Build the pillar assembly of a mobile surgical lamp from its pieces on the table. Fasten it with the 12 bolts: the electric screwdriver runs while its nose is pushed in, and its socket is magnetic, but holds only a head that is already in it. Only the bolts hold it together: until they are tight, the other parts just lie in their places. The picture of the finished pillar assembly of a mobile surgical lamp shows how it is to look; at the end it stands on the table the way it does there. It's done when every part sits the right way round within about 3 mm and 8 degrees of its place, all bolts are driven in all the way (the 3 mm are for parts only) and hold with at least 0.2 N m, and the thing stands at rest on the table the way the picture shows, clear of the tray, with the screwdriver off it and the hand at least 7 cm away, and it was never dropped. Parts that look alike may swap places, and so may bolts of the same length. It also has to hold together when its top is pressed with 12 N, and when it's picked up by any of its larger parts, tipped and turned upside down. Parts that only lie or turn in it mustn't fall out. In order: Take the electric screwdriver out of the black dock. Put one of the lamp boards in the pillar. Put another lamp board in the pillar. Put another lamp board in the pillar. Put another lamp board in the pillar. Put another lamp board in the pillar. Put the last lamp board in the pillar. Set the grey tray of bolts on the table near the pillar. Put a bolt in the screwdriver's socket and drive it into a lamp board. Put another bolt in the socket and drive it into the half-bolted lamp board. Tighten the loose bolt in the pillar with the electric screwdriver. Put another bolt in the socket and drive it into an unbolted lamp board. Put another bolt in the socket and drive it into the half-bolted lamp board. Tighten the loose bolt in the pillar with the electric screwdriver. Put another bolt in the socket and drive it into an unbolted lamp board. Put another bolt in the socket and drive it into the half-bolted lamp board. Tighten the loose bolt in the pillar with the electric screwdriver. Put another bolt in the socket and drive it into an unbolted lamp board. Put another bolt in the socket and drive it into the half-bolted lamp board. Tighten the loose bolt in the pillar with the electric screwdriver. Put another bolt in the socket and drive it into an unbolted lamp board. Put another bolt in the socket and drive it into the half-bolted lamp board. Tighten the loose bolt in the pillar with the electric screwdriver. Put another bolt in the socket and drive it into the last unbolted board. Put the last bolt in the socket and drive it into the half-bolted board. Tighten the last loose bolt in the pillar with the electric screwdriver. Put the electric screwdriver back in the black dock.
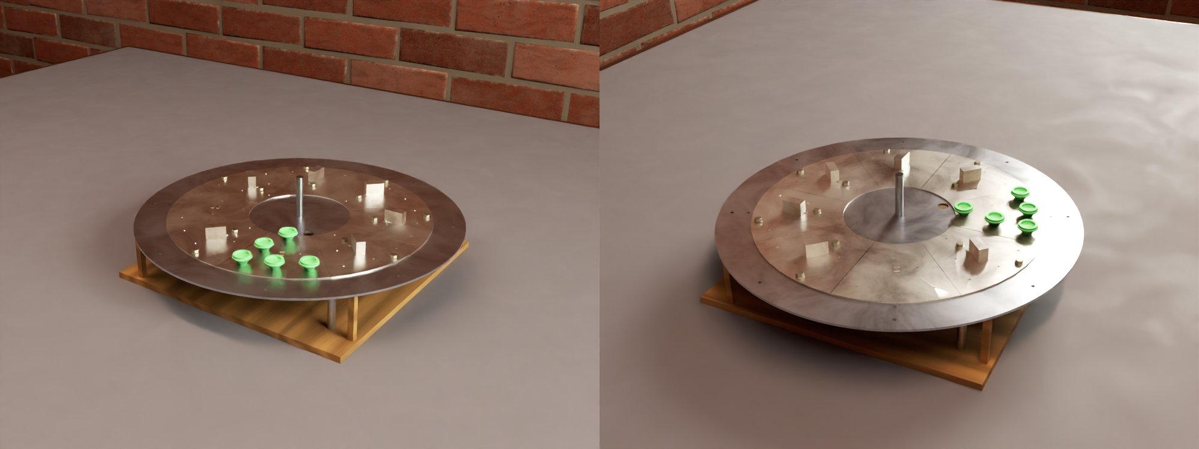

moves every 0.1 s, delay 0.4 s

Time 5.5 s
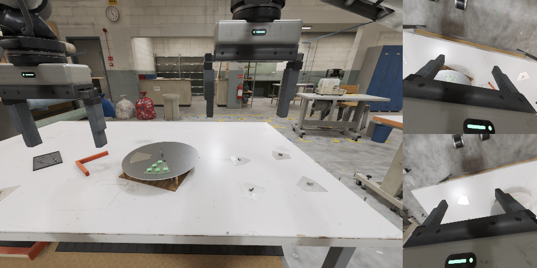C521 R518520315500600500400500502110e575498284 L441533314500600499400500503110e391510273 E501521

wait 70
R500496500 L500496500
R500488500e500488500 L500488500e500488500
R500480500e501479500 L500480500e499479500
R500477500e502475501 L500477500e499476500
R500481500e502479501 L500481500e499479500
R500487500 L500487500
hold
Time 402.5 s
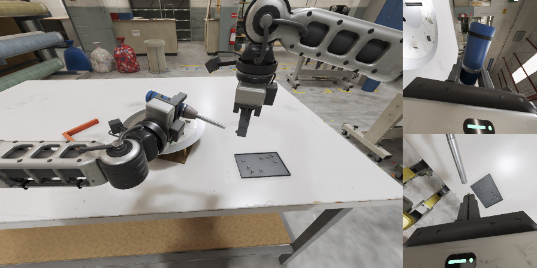C538 R524560323499600500531500595002e590522298 L489550343532500595523403493034e400548286 E496538

hold
hold
hold
hold
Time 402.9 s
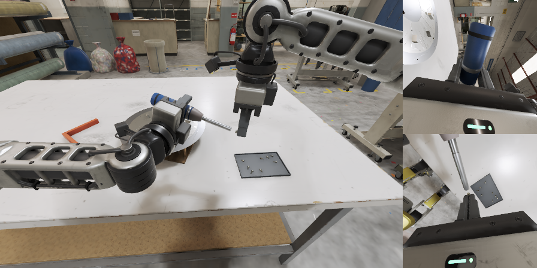C538 R524560323499600500531500595002e590522298 L491551342531501595523403493034e402548286 E496538

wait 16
R499499500
R498499501
R496499501
R495498502
R495497502
R495498501
R496499501
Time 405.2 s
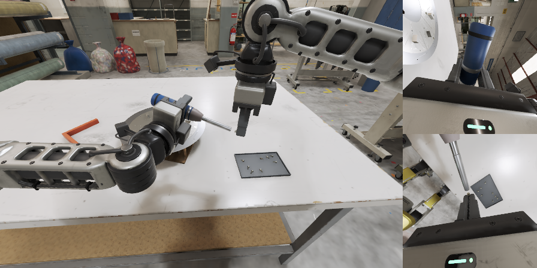C538 R523560323499600500531500595002e589522298 L491551342531500595523403493034e402548286 E496538

R497499501
R496498501
R495498501
R495498501
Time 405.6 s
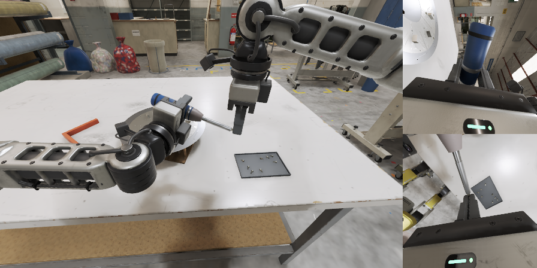C538 R521559324500600500531500595002e587521299 L490551342531500595523403493034e401548286 E496538

R494498501
R494498501
R495498501
R496498502
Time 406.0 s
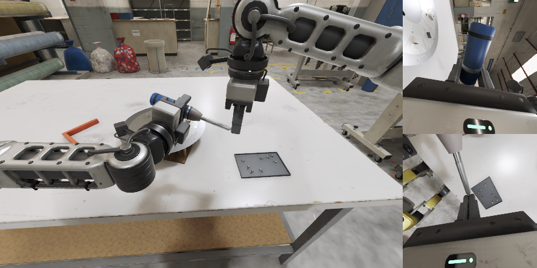C538 R520559324500600500531500595002e586521300 L490550343531500595523403493034e401548286 E496538

hold
R498498500
R499499499
R501501499
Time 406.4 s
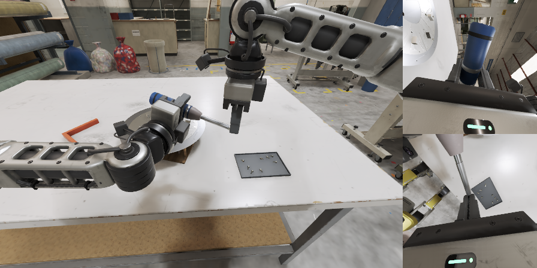C538 R519559325501600500531500595002e585521300 L490550343531500595522403493034e401548286 E496538

R501501499
R501500500
hold
R500500500
